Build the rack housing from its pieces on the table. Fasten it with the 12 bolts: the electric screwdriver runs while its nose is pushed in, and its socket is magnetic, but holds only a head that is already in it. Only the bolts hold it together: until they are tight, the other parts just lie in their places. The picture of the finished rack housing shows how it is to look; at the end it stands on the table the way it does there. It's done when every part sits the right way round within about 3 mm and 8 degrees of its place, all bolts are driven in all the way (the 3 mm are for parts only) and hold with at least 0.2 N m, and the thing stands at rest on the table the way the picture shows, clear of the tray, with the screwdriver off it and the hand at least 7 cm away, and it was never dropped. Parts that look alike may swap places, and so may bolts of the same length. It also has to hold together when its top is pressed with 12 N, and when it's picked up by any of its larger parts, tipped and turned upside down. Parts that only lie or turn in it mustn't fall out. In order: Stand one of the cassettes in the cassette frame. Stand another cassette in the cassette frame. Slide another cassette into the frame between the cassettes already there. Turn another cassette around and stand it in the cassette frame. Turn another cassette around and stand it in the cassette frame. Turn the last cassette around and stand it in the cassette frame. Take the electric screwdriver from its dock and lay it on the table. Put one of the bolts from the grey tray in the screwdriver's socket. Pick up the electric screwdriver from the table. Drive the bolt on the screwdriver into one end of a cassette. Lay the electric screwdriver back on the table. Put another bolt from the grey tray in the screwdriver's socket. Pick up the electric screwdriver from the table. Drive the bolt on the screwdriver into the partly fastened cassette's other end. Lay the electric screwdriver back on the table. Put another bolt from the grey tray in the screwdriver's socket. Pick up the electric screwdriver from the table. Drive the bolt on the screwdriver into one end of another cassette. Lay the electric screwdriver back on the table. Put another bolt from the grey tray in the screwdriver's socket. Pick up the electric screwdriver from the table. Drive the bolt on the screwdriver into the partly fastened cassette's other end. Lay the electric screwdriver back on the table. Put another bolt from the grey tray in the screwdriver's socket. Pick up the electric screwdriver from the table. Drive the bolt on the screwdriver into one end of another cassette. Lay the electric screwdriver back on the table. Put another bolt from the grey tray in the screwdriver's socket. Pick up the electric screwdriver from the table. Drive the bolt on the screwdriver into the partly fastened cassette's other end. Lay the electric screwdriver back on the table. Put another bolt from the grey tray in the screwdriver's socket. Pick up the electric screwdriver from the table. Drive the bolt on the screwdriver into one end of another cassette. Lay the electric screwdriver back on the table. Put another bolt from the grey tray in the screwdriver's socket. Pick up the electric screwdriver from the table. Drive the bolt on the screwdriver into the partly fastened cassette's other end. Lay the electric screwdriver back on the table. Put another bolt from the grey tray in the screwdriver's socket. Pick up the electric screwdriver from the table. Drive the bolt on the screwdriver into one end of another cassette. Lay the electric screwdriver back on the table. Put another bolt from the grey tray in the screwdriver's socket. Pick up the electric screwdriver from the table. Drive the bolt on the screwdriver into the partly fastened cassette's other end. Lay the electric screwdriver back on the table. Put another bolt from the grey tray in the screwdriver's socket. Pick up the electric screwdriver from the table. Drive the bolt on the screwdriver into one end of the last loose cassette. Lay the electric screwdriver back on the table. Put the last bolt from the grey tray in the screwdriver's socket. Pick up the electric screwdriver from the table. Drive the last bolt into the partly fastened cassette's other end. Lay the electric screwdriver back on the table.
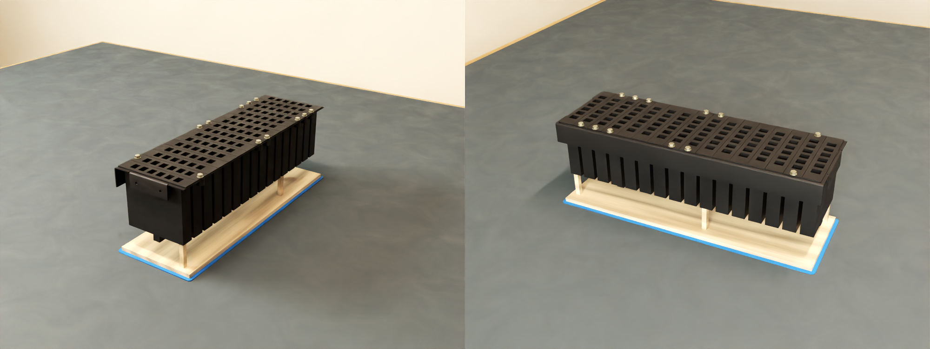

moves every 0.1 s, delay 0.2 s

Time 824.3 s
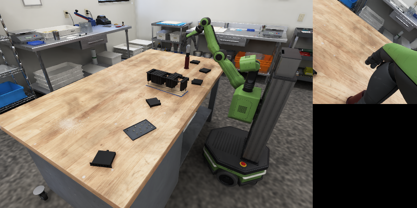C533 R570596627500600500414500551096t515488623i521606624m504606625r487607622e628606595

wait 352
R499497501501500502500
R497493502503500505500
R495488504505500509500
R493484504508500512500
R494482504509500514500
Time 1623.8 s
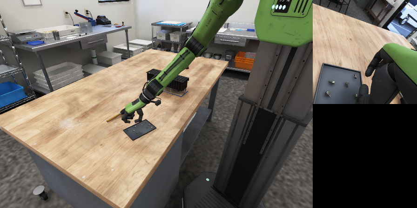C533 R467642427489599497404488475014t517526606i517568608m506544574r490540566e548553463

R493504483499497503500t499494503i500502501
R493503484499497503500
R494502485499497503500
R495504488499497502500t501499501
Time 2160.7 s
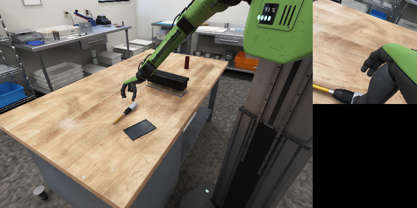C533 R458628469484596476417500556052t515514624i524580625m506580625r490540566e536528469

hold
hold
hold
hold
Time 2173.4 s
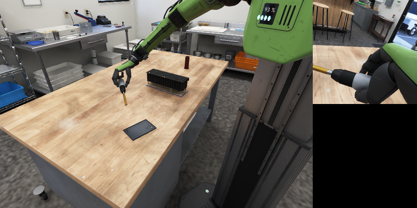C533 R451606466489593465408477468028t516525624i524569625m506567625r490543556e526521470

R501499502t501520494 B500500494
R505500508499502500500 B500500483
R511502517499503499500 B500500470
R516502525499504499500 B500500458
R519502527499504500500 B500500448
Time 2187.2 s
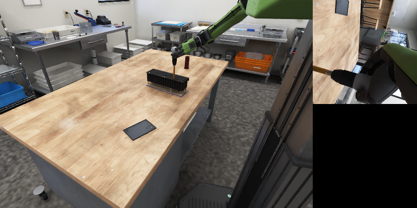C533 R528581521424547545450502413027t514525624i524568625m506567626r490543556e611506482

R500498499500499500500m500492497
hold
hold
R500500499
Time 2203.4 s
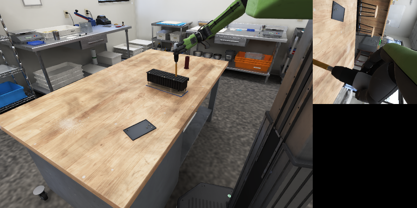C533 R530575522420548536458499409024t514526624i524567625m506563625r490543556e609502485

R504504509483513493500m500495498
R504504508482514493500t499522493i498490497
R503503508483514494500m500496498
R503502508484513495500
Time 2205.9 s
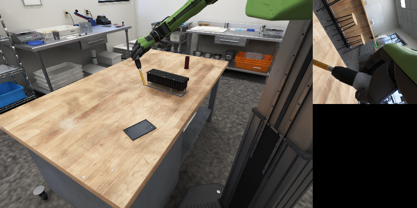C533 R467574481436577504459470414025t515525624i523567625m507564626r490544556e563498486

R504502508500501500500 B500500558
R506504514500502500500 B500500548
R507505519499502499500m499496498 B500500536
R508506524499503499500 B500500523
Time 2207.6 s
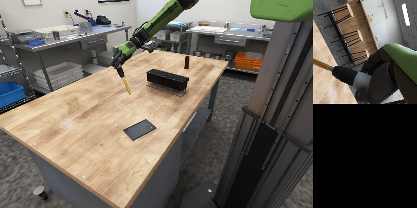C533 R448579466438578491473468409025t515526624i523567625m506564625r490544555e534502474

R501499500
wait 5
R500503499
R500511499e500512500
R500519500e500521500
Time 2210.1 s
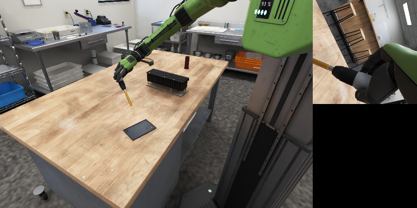C533 R448597466438578491473468409025t515526624i524567625m506564625r490544555e534520474

R501516506492516491500
R502519507491519489500
R502519506490520489500
R503518504489520490500
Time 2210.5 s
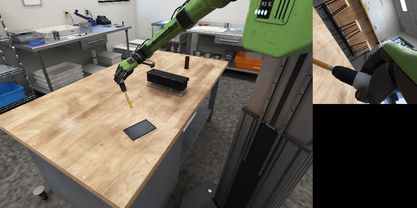C533 R449602468444582495457465417025t515526624i524567625m506564626r490544555e536523473

R503519503489520490500
R504519503489520491500
R504519502488520491500
R504518502488520491500
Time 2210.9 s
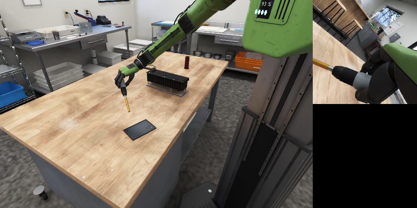C533 R451610470456590496429462440025t515526624i524567625m506564626r490544555e539529471

R504518501488520492500
R505519501488520492500
R506519502488520493500
R506518501488520493500
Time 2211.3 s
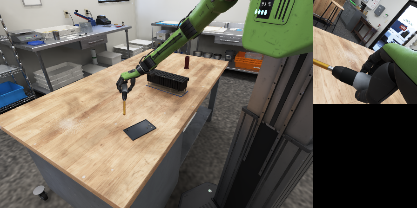C533 R453619471466593491411465472025t515526624i524567625m506564626r490544555e541535468

R507519500488520493500
R508519499488521493500
R509519498488521493500
R508517497488520494500
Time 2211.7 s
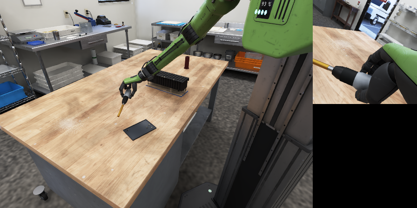C533 R456628471472594483404472506025t515526624i524567625m506564626r490544555e544540465

R506515497490517496500
R505513498492514497500
R504512499495510498500
R503511499497507499500
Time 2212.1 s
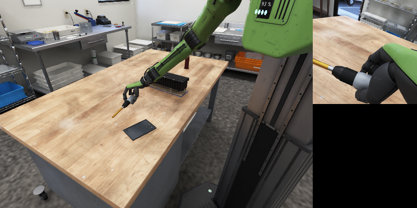C533 R459635469473593474409484538025t515526624i524567625m506564626r490544555e546545461

R501511499
R500511499500501501500
R500511500
R500511500501501501500
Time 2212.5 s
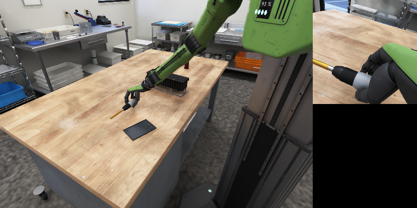C533 R460641469472592472414488549025t515526624i524567625m506564626r490544555e545549457

R500511501
R500509500500500501500
R500506499500500501500
R500503499
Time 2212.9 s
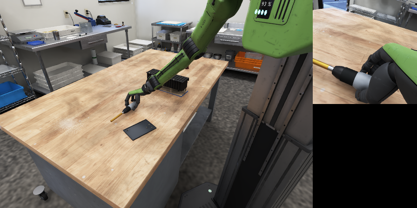C533 R460646469470592474414487550025t515526624i524567625m506564626r490544555e543554452

hold
R500503500
Rt501520494
hold
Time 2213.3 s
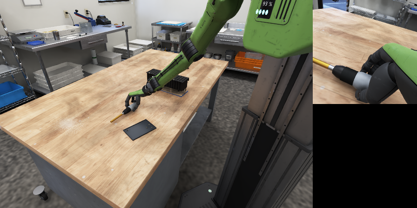C533 R460647469470592474414486550024t516526624i524568625m506564626r490544555e541555450

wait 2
R499504499t500515496i499491498m500497499
R499503499t500505499i500497499m500499499
Rt500499500i500501500m500501500
Rt500497500i500502500m500502500
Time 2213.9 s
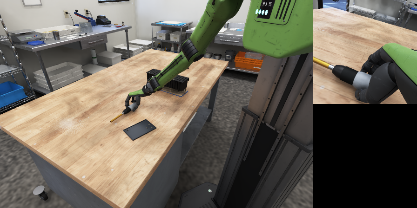C533 R460647469470592474414486550024t516526624i524568625m506564626r490544555e541555450

Rt500496500i500503500m500503500
Rt500495500i500503500m500504500
hold
Rt500494501i500501500
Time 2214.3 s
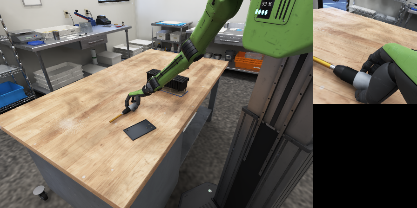C533 R460647469470592474414486550029t516525624i524571626m506567626r490544555e541555450

R500502499t500490501i500503500m500507499r500499502
R500501499t500488502i500502500r500498506
Rt499487502r500497506
R501500499t499485501i500503500m500504500r500498506
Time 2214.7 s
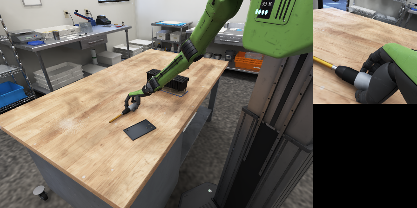C533 R460647469469592474414486550033t516524623i524574626m506571626r490543556e541555450

R501498499t499485500r500500502
R501495500500499499500t499485499i500504500m500504500r500500503
R501491501t499492499r500500504
R501485501499499499500t500504500r500500503
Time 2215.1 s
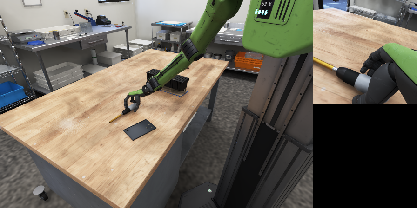C533 R460646469470592474414486549052t516511625i524577626m506578625r490540563e542554451

R501481500499499498500t500509501
R500478500499500498500
R499478500499500498500
R499486499t500502500
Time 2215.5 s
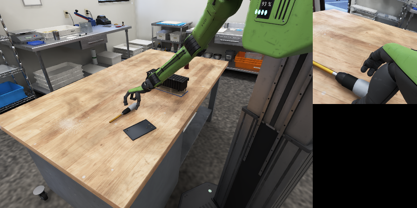C533 R460641469472592473413488548056t515509624i524580626m506581625r490541566e545549457

R500495499
hold
hold
hold
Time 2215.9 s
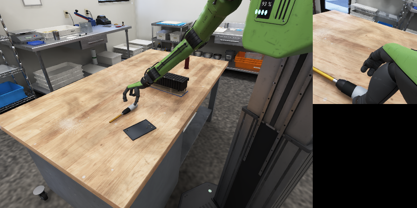C533 R460635469474592472413490548052t515513625i524580626m506581625r490541566e547544463

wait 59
Rt500499500i500502500m500499500
Rt500494500i498508501m500490497
Rt500485501i495517501m499471479
Rt500479499i494518499m500466460
Rt500481498i494516497m501477457
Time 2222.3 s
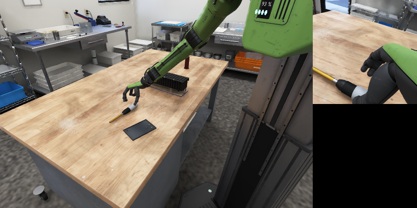C533 R460635469474592472413490548053t515512625i524583626m506578624r490541566e547544463

Ri496510497m501492475
Rm501497491
Rm500500496
hold
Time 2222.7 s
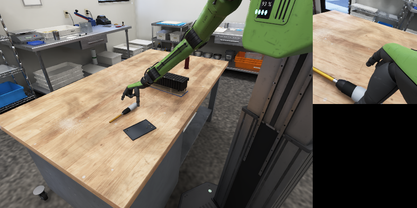C533 R460635469474592472413490548070t515489623i516604624m506544579r490541566e547544463

hold
Rm500500499
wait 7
R501498500499502499500t500513501i499486502
R502495500499506497500t500516500i499482498
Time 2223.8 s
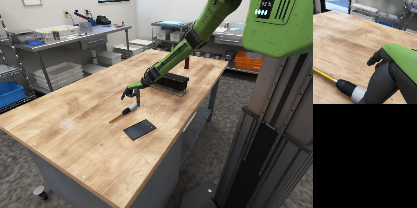C533 R460635469474592472413490548072t515488623i516606624m506544574r490541566e547544463

R505492500499511495500t500514498i500484496
R508489499498515494500t500510493i500488486
R511486499498517494500t501512485i501489485
R514484497499518495500t500510486i501490489
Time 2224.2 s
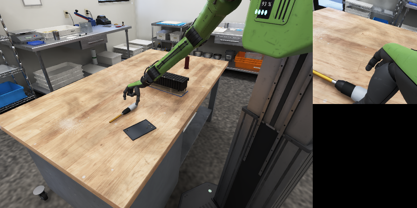C533 R461633469475593473417494556047t515503623i515588622m506544574r490541566e548541465

R515484496500517496500t501511490i502490496
R514486496500515497500t501511495i501490499
R512489496500512498500t501510498i501488500
R510493496501508499500t501509499i501495500
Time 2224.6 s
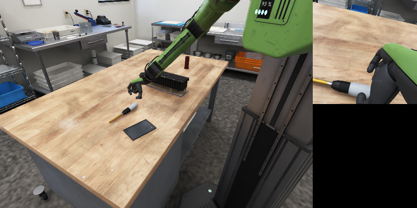C533 R466627468475594477434501575027t516517608i516574608m506544574r490541566e549532471

R506496497501504499500i501495500
R503498498t501504500i501496500
Rt500498500i500498499
Rt500499499i501495498m500500498r500500498
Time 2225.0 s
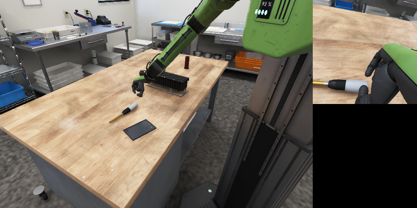C533 R470623467474595482445501584010t517529606i518564608m506543574r490541566e549529473

Rt500502498i501494497m500500497r500500497
Rm500500497r500500497 B500500502
R498500496t500503499i500497499m500500497r500500497 B500500512
R491500488500498501500t500503500m500500497r500500497 B500500529
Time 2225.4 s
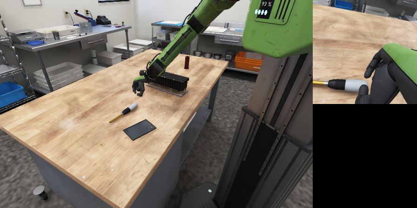C533 R470623467474595482445501583007t518529605i519558606m506543572r490541564e549528473

R483500476500495502500m500500497r500500497 B500500546
R480501470501493501500t500501502i499505503m500499504r500500505 B500500557
R484501472501494501500m500499504 B500500561
R492500482i499504502r500500505 B500500557
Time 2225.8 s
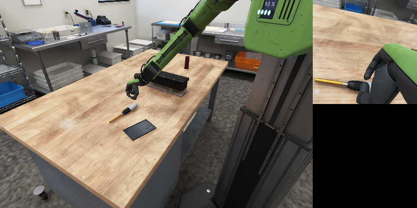C533 R460623452475594479436501577001t518534605i519555605m506544569r490541560e541532467

R499499497m500501502 B500500546
R505499513500502500500 B500500529
R510499528499505499500
R512499534499506499500
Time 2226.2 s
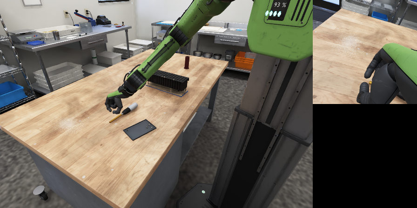C533 R444623421479595475421499561003t518534606i518560608m506543573r490540566e526538454

R511499529499505499500
R507499517500504499500
R504500507
R502500501
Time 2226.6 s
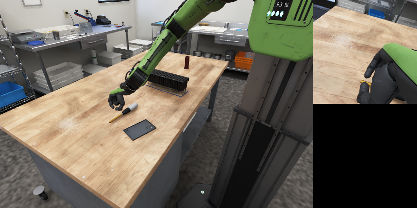C533 R447623431480595475424501565004t518533606i518561608m506543574r490540566e523530458

hold
hold
R500500500
hold
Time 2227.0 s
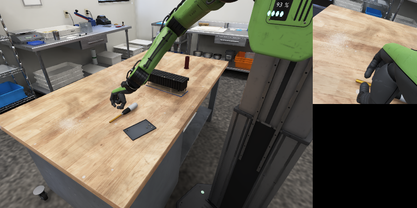C533 R448623433480595475426502567004t518533606i518561608m506543574r490540566e523528459

hold
hold
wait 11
R501499500
R502497503502504500500
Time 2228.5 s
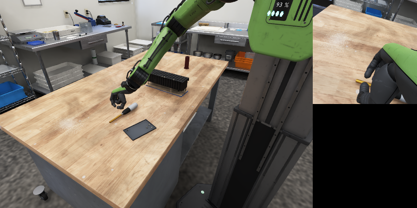C533 R448623433480595475425501567004t518533606i518561608m506543574r490540566e523528459

R504495508503509501500
R509496512504516501500
R515499515505522501500
R522504513506525500500
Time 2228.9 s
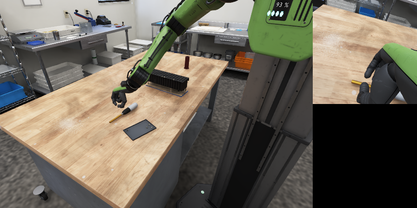C533 R449622435477595480432499573004t518533606i518561608m506543574r490540566e523528459

R526509510506527499500
R531514505505527498500
R535516500504527496500
R539518492504526494500
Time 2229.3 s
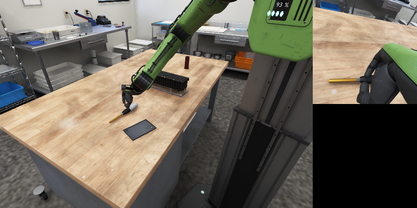C533 R459624441473596498464492593004t518533606i518561608m506543574r490540566e528535456

R541519485503525492500
R540519480503522491500
R538519477502520490500
R532519477501516491500
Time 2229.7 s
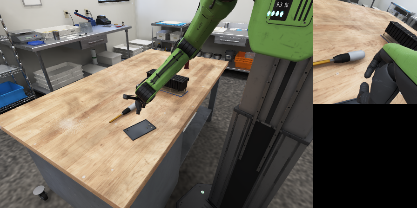C533 R476632437484598511501489599004t518533606i518561608m506543574r490540566e536550446

R524518480500512493500
R517515485499508495500
R511512490499505497500
R505506495500503498500
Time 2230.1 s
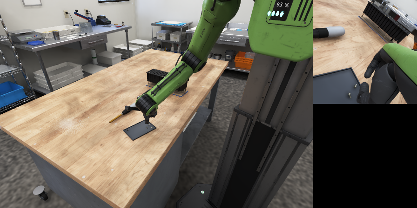C533 R489640429498599513521487597004t518533606i518561608m506543574r490540566e540561433

R502502498
hold
hold
hold
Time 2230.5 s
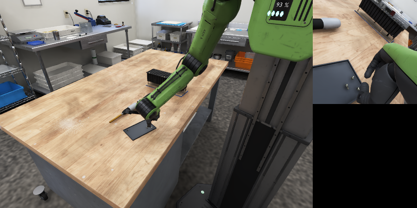C533 R492642427501599513524487596004t518533606i518561608m506543574r490540566e540563430

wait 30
R500500499t500494502i499505500
R499501498t499487500i498514499
R498501499t497481504i497521506
R497502505501499500500t496483508i498518509
R497503513502499499500t498489507i499510507
R498503516503499498500
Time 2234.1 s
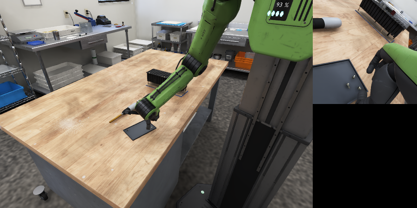C533 R491643427501599513524487596028t516518609i515578612m506543574r490540566e540563429

R497502515502499498500t500497501
R496502516502498499500
R497503515502499499500t501499500
R499507511502501499500t501500500
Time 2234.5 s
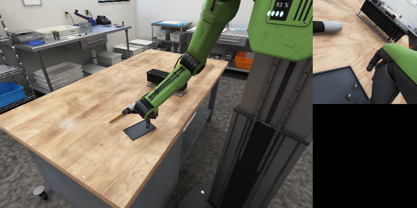C533 R490644433503599516522483596039t514510615i515584616m506543574r490540566e538562430

R501510506501503500500
R501507503
R500503500
hold
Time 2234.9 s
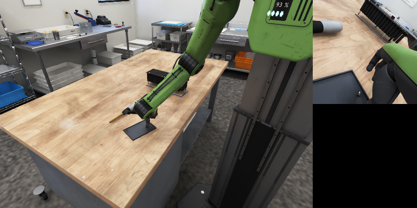C533 R490647438504598518524481595040t515509615i515584616m506543574r490540566e536562430

R499500498500501500500
R498500498
R497500499
R496500499
